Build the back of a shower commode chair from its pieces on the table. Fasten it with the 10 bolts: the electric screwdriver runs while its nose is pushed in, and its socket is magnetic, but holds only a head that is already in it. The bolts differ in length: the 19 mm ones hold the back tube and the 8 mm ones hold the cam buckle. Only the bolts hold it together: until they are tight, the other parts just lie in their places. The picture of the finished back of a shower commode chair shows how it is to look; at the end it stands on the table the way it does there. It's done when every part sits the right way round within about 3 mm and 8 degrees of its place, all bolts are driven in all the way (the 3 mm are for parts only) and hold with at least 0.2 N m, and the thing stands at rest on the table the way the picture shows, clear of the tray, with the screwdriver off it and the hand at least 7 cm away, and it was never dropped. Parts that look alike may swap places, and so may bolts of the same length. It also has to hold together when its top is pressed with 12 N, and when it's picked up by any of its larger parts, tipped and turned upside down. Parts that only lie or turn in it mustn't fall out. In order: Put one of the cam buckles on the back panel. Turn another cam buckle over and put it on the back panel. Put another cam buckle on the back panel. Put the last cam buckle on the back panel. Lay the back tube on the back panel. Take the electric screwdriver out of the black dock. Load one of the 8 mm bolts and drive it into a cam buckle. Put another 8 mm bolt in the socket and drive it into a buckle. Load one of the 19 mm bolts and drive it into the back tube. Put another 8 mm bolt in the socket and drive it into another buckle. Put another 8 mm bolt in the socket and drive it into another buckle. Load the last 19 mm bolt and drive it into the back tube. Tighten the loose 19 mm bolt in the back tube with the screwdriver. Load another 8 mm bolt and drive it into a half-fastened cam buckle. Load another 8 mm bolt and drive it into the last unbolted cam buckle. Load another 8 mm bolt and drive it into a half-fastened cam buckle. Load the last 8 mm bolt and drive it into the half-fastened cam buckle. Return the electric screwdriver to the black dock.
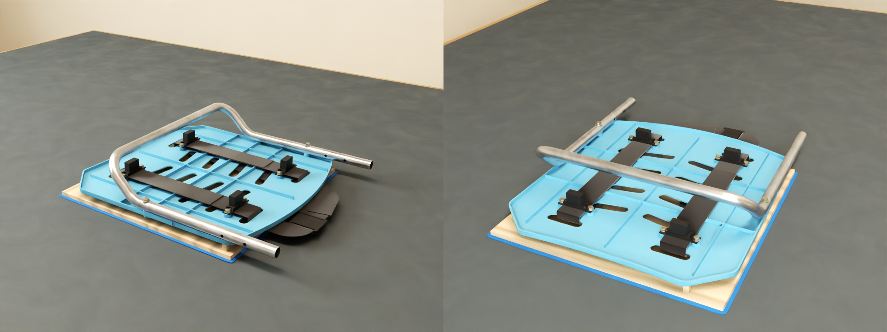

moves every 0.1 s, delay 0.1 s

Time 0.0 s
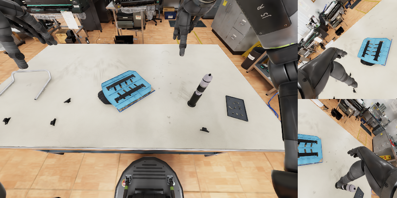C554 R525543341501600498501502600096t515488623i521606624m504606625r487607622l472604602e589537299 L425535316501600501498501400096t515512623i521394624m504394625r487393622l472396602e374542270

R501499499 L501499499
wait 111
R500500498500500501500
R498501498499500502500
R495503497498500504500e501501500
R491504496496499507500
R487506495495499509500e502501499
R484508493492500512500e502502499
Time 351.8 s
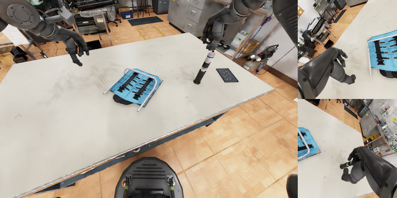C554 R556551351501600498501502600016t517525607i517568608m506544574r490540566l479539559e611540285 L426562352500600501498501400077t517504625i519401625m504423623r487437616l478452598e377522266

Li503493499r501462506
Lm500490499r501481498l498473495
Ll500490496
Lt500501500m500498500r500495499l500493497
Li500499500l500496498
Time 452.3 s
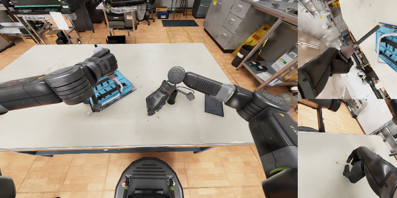C554 R508619314496600504423499436000t518536606i518558608m507544574r490540566l479539559e594574294 L451561342447529579416493446000t536438604i520465571m505466571r491471568l479472566e382553280

R500500499500500500500
hold
hold
Lr498487483
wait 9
Lm500489484
hold
hold
hold
Lr499487482
hold
hold
hold
hold
Ll498488482
hold
hold
hold
hold
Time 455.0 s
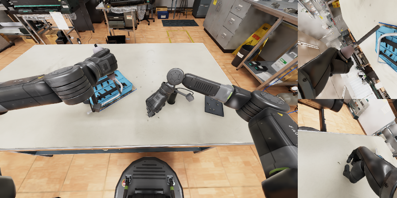C554 R508620313496600504423499436000t518536606i518558608m507544574r490540566l479539559e594574294 L451561341447529579416493446000t536438604i520465571m506466571r491471568l479472566e382553280

hold
Ll499488481
Li501489484
hold
hold
hold
hold
hold
hold
hold
hold
hold
hold
hold
hold
hold
hold
hold
Li502490484
hold
hold
Lr498487482
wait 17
Lr499487482
Ll499488480
hold
hold
hold
hold
hold
hold
hold
hold
hold
R501499499
R505501496500498500500
R509504491500496500500
R511505487500494500500
R511506487500494500500
R508505491 Ll499487481
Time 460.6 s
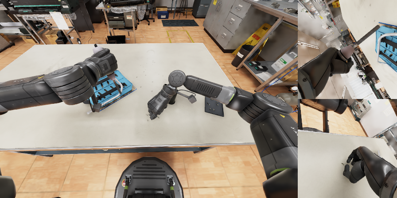C554 R511622310495600504428499431000t518536606i518558608m507544574r490540566l479539559e596575292 L451561341447529579416493446000t536438604i520465571m506466571r491471568l479472566e382553280

R504506495500498500500
R502505498
R501504499 Lm499489484
R501503500
R500503500
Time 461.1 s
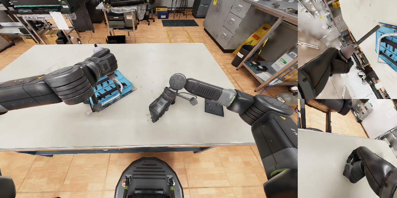C554 R512624309495600504429499430000t518536606i518558608m507544574r490540566l479539559e597576291 L451561341447529579416493446000t536438604i520465571m505466571r491471568l479472566e382553280

hold
R500500499
hold
Ll498488481
Rt500499500 Li501489484m500489484
Lr498487482
Ri500501501
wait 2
R501500499t500504500i500496500
hold
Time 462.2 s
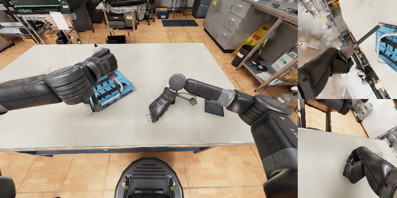C554 R512625309495600504429499430000t518535606i519558608m507544574r490540566l479539559e597576291 L451561342447529579416493446000t535438604i519465571m505466571r491471568l479472566e382553280

Rt500504500i501495500
Rt500503500i501496500 Ll499487481
R501499499t500503500
R501497499t500499500i499500500
R501495499t500501498i500498498m500500498r500500498l500500499
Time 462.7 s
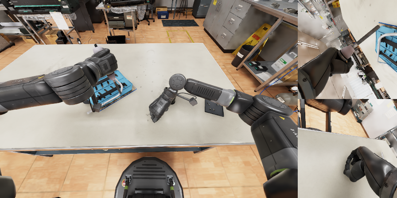C554 R512625309495600504429499430000t518540607i519553608m507544574r490540566l479539559e597576291 L451561342447529579416493446000t535438604i519465571m505466571r491471568l479472566e382553280

R500493499t500502498i500497498m500500497r500500497l500500497
R500493499t501503498i501496498m500500497r500500497
R500495499m500500497r500500497l501501498
Rm500500497r500500497l501501498
Rt500503499m500500497r500500497l500501498 Li502490484r499487482
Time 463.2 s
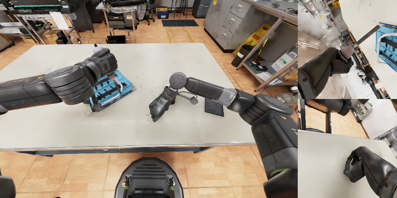C554 R512623309495600504429499430000t518540606i519552607m507544570r490540562l479540556e597575292 L451561341447529579416493446000t535438604i519465571m505466571r491471568l479472566e382553280

Rm500500497r500500497l500500498
Rm500500497r500501498l500500498 Lm500489484
Rm500500497l500501498
Rr499501499
Rm500501498r499501499
hold
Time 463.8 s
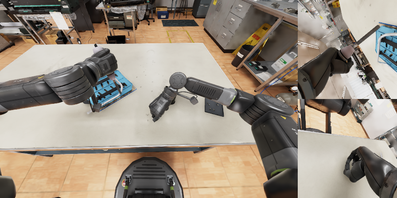C554 R512623309495600504429499430000t518540606i519552608m507544565r490541558l478542552e597575292 L451561341447529579416493446000t536438604i520465571m505466571r491471568l479472566e382553280

Rr500501499
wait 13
R501497499501500501500 L503498505499502498500
R501494499502500502500 L506497513499504497500
R500489500505499504500 L512496523499508495500
R498485503508499508500 L518496530499511494500
R497482505512498512500 L525498529499514492500e504502504
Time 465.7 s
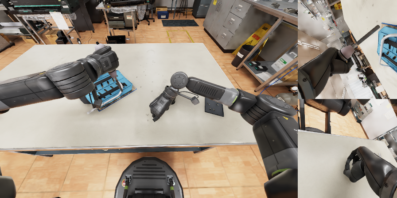C554 R512620309492599508429500429000t518540606i519552608m507545564r490542557l478542552e599575290 L454561348453532582412496452000t536438604i520465571m505466571r491471568l479472566e382554281

R496482506514498515500 L532501524498516490500
R495483507516497517500e518501486 L539505514498518489500
R495485508517497519500 L542509505498518489500l498488481
R495487508518497519500 L542512495499517490500
R495489508518497519500 L541515488499516490500
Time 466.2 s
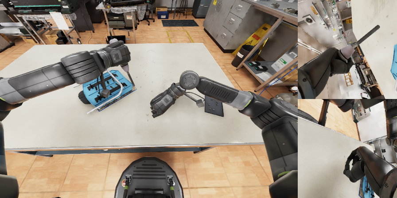C554 R508613314466589530432499426000t518540606i519552608m507545564r490542557l478542552e607576284 L470564357480539590404509475000t536438604i520465571m505466571r491471568l479472566e385558284

R495491508518497519500 L538516481499514491500
R495493508517497518500 L533516477499512493500
R495495507516498516500 L528516476499509495500
R496497506513498513500 L523516480499506497500e507514503
R497498504509499509500 L517515485499504498500l499487481
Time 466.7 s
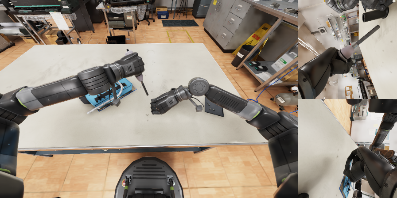C554 R505609319443565550435501424000t518540606i519552608m507545564r490542557l478542552e611583275 L487572348503540591402520494000t536438604i520465571m505466571r491471568l479472566e389567286

L510513490
L505509494
hold
L500500499
L500499499r498487482
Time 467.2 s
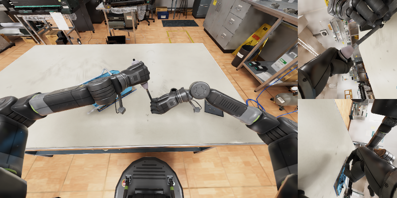C554 R504608321439559553436502423000t518540606i519552608m507545564r490542557l478542552e611585274 L491577345505541591402521496000t536438604i520465571m505466571r491471568l479472566e390571286

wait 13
L500499498
L501501497
L502503496
L502504496
R500498499 L502503497r499487482
